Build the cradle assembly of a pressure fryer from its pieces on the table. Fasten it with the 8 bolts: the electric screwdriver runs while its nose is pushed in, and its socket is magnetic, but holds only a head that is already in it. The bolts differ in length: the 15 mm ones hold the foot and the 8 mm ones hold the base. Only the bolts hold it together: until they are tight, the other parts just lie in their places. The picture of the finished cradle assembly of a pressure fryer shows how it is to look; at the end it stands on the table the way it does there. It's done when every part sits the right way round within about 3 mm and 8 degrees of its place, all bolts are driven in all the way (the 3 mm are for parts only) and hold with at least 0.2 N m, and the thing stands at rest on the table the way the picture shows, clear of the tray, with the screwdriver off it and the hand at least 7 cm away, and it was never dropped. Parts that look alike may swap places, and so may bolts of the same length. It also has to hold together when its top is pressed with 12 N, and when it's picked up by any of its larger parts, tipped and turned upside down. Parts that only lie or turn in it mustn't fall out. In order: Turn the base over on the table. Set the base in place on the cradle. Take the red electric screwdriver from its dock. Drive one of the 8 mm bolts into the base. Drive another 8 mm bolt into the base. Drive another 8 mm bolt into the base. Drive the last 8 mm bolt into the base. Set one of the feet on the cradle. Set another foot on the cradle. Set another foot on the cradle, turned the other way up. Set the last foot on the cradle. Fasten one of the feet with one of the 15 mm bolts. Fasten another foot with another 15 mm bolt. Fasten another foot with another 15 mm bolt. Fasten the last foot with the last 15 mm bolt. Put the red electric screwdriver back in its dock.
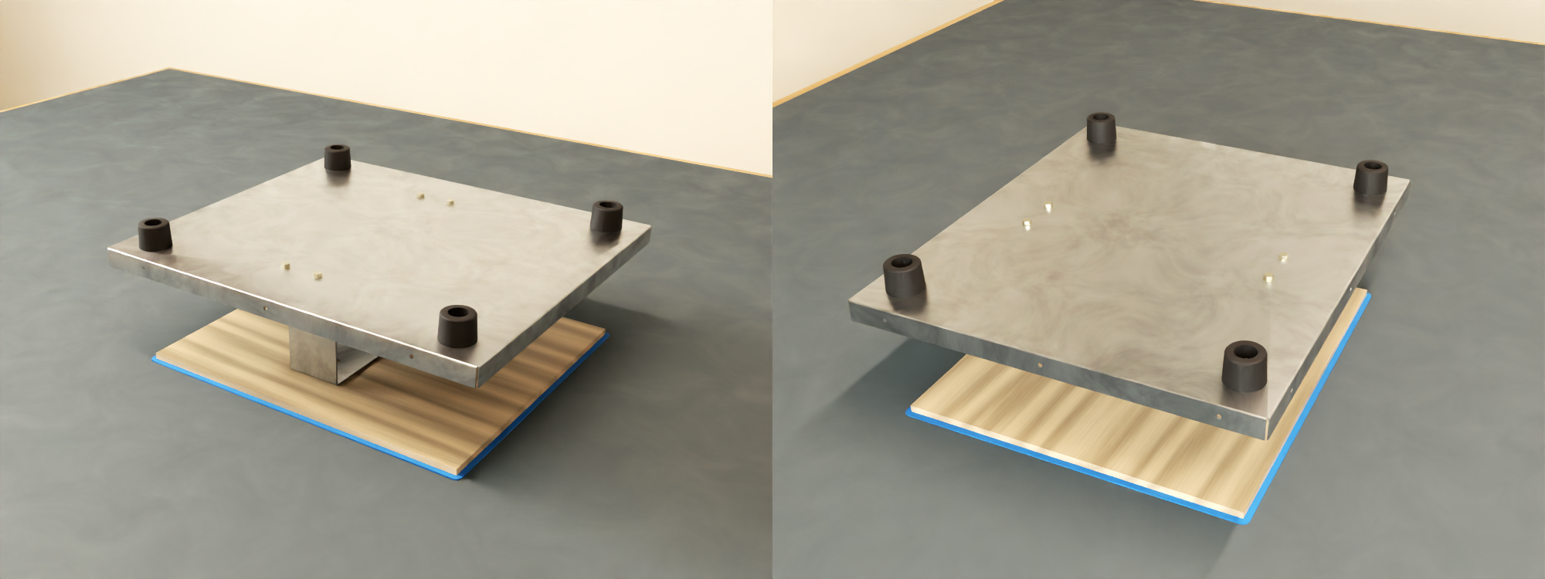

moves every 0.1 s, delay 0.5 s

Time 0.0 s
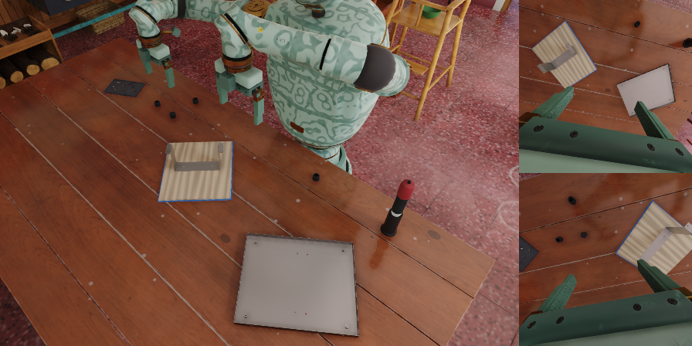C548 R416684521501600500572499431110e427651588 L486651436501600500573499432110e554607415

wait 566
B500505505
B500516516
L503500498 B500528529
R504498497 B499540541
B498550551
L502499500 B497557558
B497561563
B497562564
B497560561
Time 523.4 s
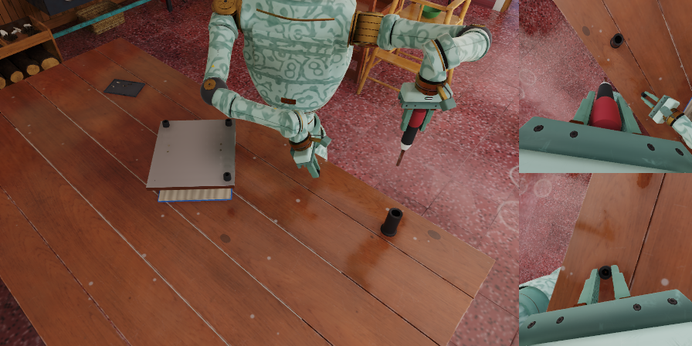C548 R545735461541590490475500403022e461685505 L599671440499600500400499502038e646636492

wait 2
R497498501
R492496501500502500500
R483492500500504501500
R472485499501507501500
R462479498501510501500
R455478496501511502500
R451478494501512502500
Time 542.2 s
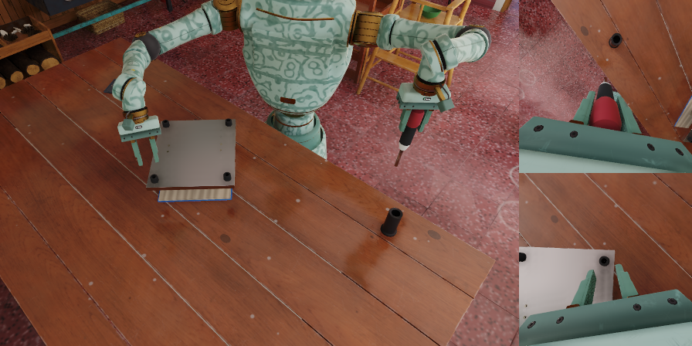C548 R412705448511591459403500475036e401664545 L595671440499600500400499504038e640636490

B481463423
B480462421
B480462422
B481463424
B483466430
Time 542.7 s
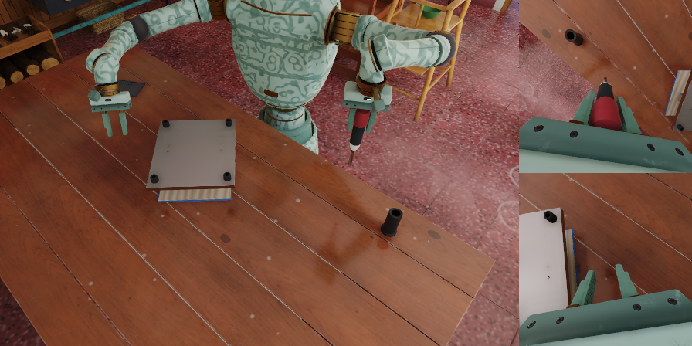C548 R380706482503591458400500492036e387664577 L558671441499600500402499522038e614636483

B484469436
B487473445
B489478456
B492484468
B496491480
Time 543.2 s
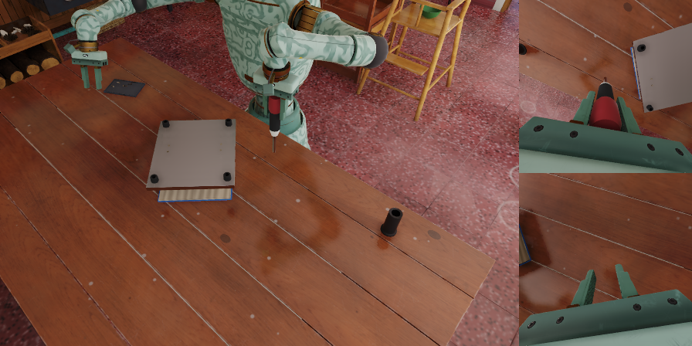C548 R343706547492590458402500521036e377664636 L503670458499600500413499549038e569636482

hold
hold
hold
hold
hold
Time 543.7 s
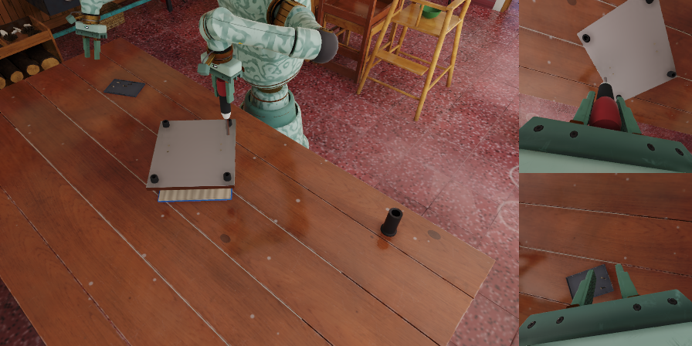C548 R330706596484590460408500539036e380664677 L469670478499600500424499565038e538636488

hold
hold
hold
hold
hold
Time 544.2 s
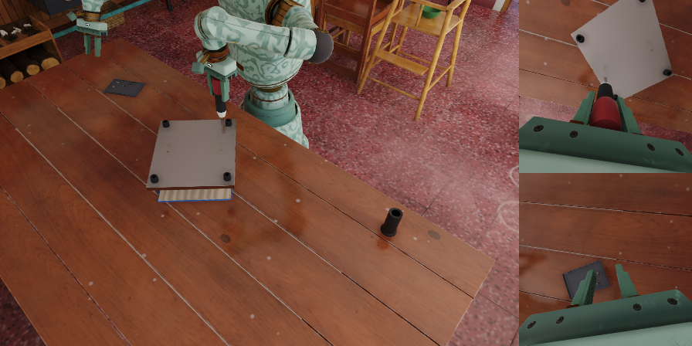C548 R329706597483590461408500540036e380664678 L468670478499600500424499565038e538636488

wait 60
R503499501500503499500 L500495501
R507499501501507496497 L500491500
R515501500503514492500 L501486500
R523504498505523488497 L501483500
R528508498506530486500 L499480503
R529511498507534486497 L496478509
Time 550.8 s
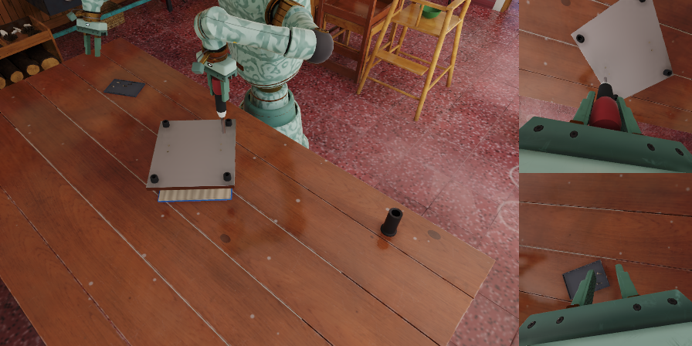C548 R329706597483591461408500540036e380664678 L468670478499600500424499565038e537636488

R528516498508536486500 L487482520
R525520497509536487497 L477489532
R521524498510537489500 L471495539
R519526499510537491497 L469495541
R516527500509531493500 L469495542
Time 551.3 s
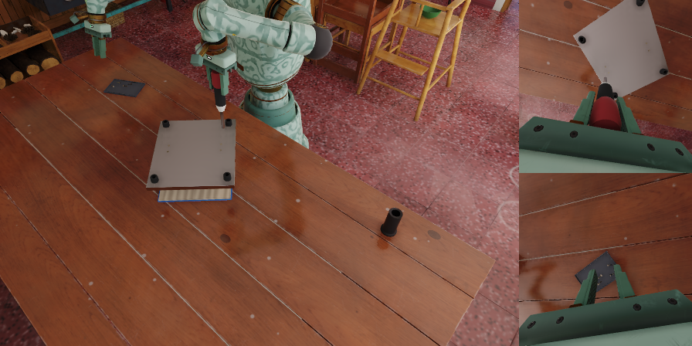C548 R340708596488596473431511572027e380664674 L468663478499600500424499565038e535631489

R511528500507522496497 L468495542
R507529500504512498500 L468495542
R505531500501505499497 L467495543
R504527500 L468496542
R502520499500500500497 L468498541
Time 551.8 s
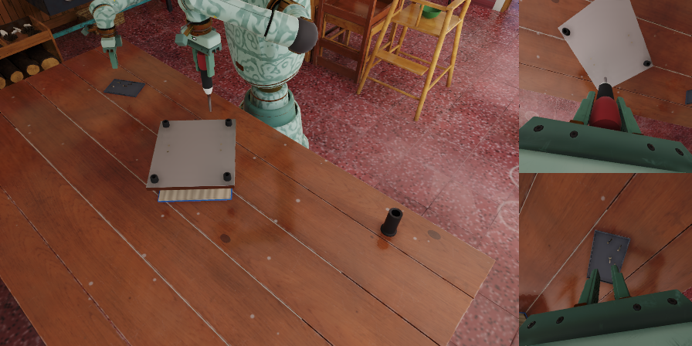C548 R351720595497600495493505600022e380669665 L455659496499600500424500565037e521627490

R501511499 L468499541
L467500542
L467500543
L467499544
L468498544
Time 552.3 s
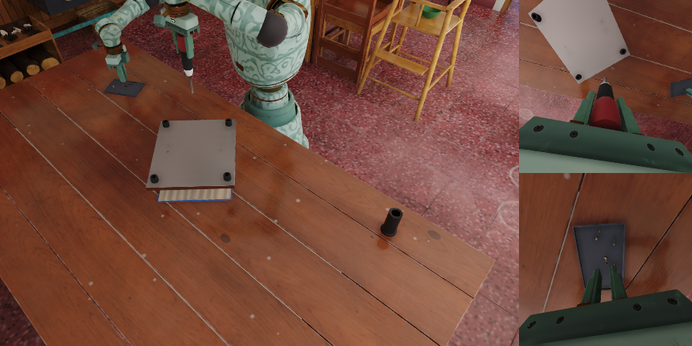C548 R354736595500600500509500600012e382677662 L438657518499600500424500565037e500625495

R501500500500500501503 L468498544
L470499542
R501499501500500500497 L472500538
L478500530
L485499520
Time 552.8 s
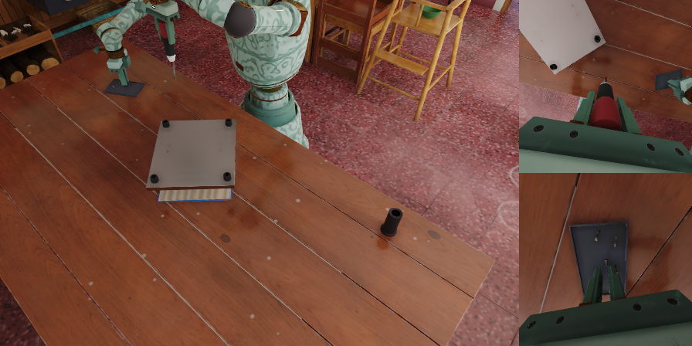C548 R354738595500600500509500600013e382677662 L422657538500600500424500565037e482624505

L493498510
L498498503
hold
R500499500500500500503
hold
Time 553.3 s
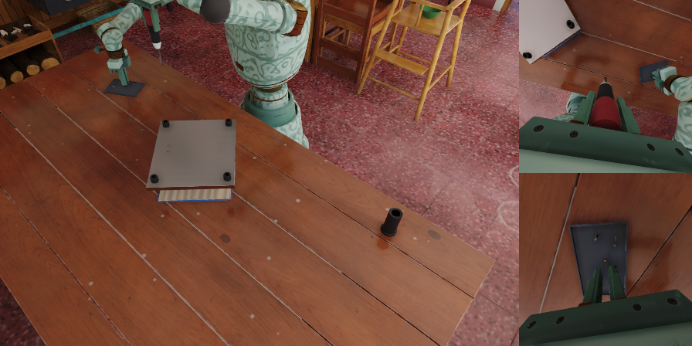C548 R354738595500600500509500600013e382677662 L407658559500600500424500565037e466622521

hold
R501500500500500500497
hold
hold
hold
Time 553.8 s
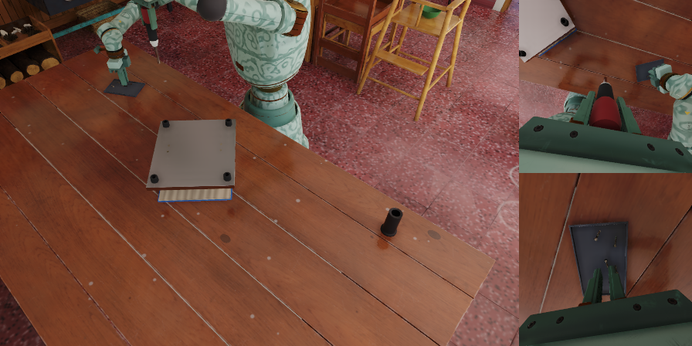C548 R354738595500600500509500600016e382677662 L405658561499600500424499565037e464622524

hold
hold
R501499500500500500503
hold
R501499500500500500497
R500499501
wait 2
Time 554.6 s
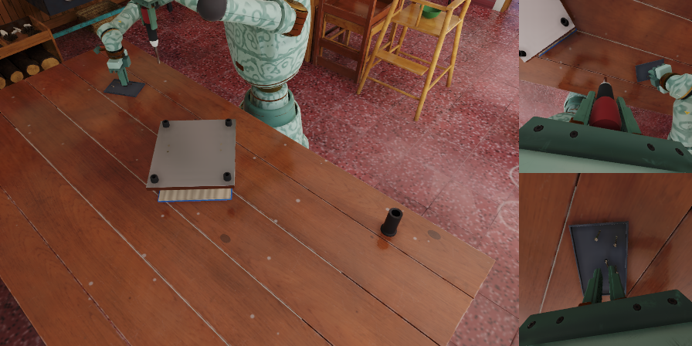C548 R354738595500600500509500600013e382677662 L405658561499600500424499565037e464622524

R501499500
hold
R501499500500500500503
hold
R500499500499500500497
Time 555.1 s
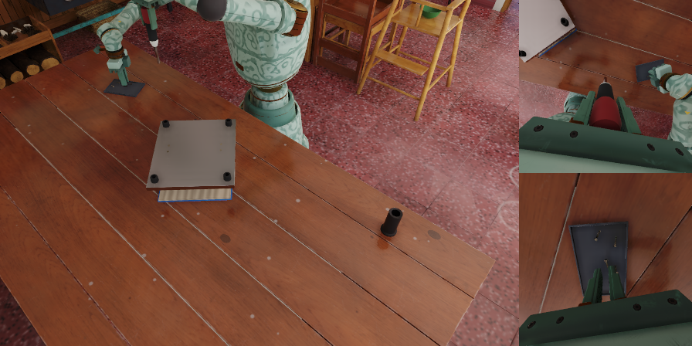C548 R354738595500600500509500600013e382677662 L405658561499600500424499565037e464622524

hold
hold
hold
hold
hold
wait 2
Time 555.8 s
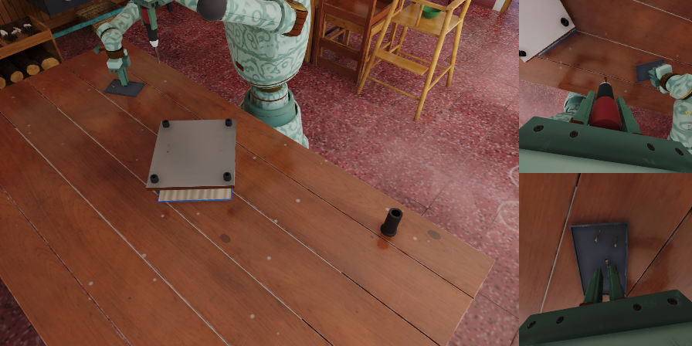C548 R354738595500600500509500600011e382677662 L405658561499600500424499565037e464622524

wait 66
R499501502
R495503503
R494506504
R495508503
R497509502
R499508501
R501505500
R503501500500500501500
R504500500
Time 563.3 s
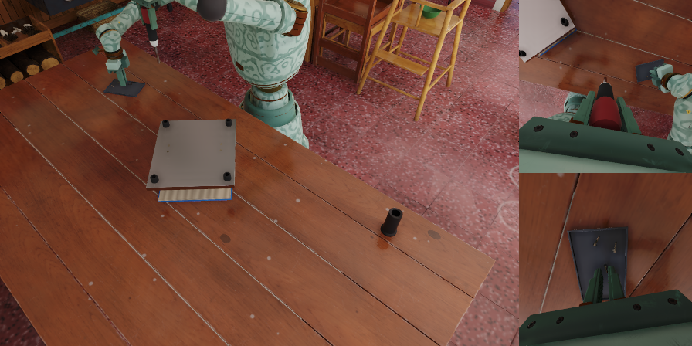C548 R352740596500600500509500600011e383678662 L405658561499600500424499565037e464622524

R505499500
R506499500
R505499500
R504499500
R503499500
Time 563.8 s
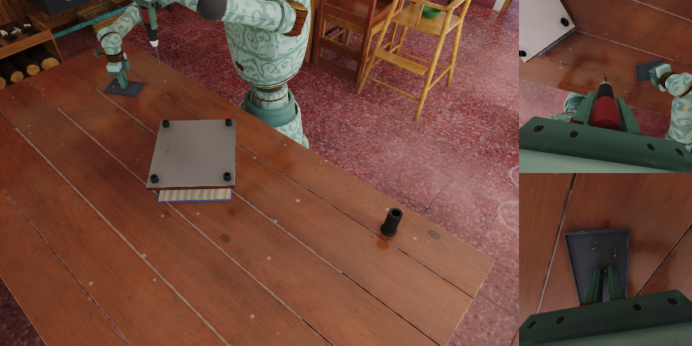C548 R352743596500600500509500600011e383679662 L405658561499600500424499565037e464622524

hold
hold
R500500501
hold
hold
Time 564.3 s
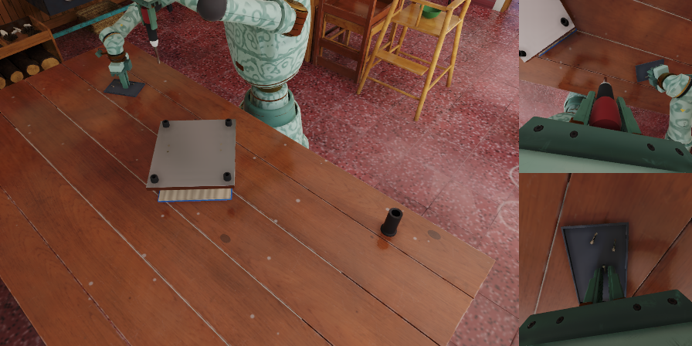C548 R354743596500600500509500600011e383680663 L405658561499600500424499565037e464622524

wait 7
R501500500500500500497
hold
R501500500500500500497
hold
hold
hold
hold
